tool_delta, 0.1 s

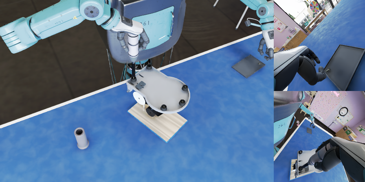R -13 620 693, 4 100 5, 99 -5 10, 27, tips 8 28 123, 25 68 125, 7 71 125. L 626 928 962, 2 100 -8, -30 8 95, 6, tips 18 -32 107, 18 -62 108, 6 -43 74. Base. Camera 980, 0 78 63, 100 0 0

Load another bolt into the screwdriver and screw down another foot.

R500500499500500500485t504518495i498494499m500491497 L500500500500500500501t500500500i500500500m500500500
